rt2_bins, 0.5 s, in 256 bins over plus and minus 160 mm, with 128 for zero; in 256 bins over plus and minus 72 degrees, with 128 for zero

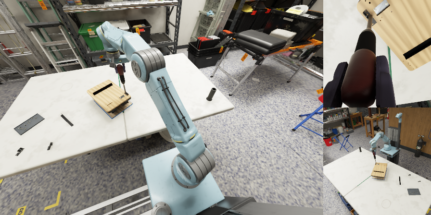R 656 214 294, -3 9 -100, -6 99 9, 34. Base. Camera 11 159 673, 59 -21 -78, -34 -94 0

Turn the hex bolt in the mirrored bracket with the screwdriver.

0 127 130 127 128 128 173 166 128 128 128
